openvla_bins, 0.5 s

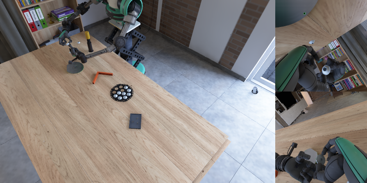R -610 -409 1524, 57 82 -3, -77 52 -37, 14, tips 18 26 107, 17 66 107, 6 44 65, -10 42 58, -22 41 52. L -598 -395 1523, -58 -82 5, 28 -25 -93, 26, tips 16 -19 107, 16 -75 108, 6 -43 74, -10 -40 66, -21 -39 59. Base. Camera 1774, 1 -66 -75

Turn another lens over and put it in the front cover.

128 128 128 128 128 128 0 127 128 128 128 128 128 128 128 128 128 128 128 128 128 128 123 121 128 130 126 134 69 128 128 128 128 128 128 128 128 128 128 128 128 128 128 128 128 128 128
